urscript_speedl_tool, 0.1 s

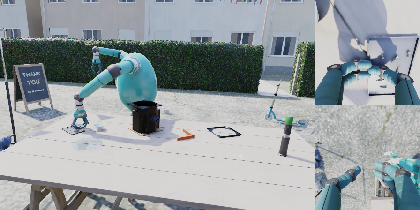R -651 291 2388, 0 100 0, 99 0 -15, 30, tips 0 -24 145, 12 23 147, -12 23 146. L -532 586 1461, -2 100 -1, -71 -2 -71, 0, tips 0 9 127, 12 -1 125, -12 0 126. Base. Camera 587, 1 26 97, 100 -3 0

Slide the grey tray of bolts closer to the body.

speedl(in_tool([0.000, 0.000, 0.000, 0.00, 0.00, 0.00]), a=5) # right
rq_move(195) # right
set_thumb([0.000, 0.000, 0.000]) # right
set_index([0.000, 0.000, 0.000]) # right
set_middle([0.000, 0.000, 0.000]) # right
speedl(in_tool([-0.002, -0.129, 0.011, -0.01, 0.01, -0.26]), a=5) # left
rq_move(255) # left
set_thumb([0.000, 0.000, 0.000]) # left
set_index([0.000, 0.000, 0.000]) # left
set_middle([0.000, 0.000, 0.000]) # left
set_base([0.000, 0.000, 0.00])
